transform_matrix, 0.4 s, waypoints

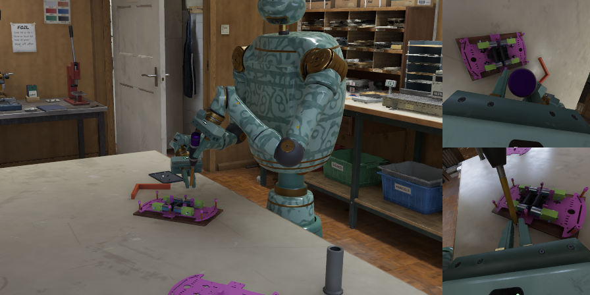R 401 -54 68, 23 83 -51, 96 -26 0, 12. L 424 18 206, 44 -26 -86, 19 -91 37, 31. Base. Camera 1201 1593 626, -48 -85 -23, -87 49 1
right matrix: 0.132 0.964 0.229 0.401 0.488 -0.265 0.832 -0.054 0.863 0.002 -0.506 0.068; gripper: 0.012
left matrix: 0.877 0.190 0.442 0.424 0.327 -0.909 -0.259 0.018 0.353 0.371 -0.859 0.206; gripper: 0.031
base: 0.000 0.000 0.000

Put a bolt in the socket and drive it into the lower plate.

right matrix: 0.131 0.965 0.229 0.400 0.485 -0.264 0.834 -0.054 0.865 0.001 -0.502 0.068
left matrix: 0.876 0.190 0.444 0.424 0.329 -0.908 -0.261 0.019 0.353 0.374 -0.857 0.211; gripper: 0.022
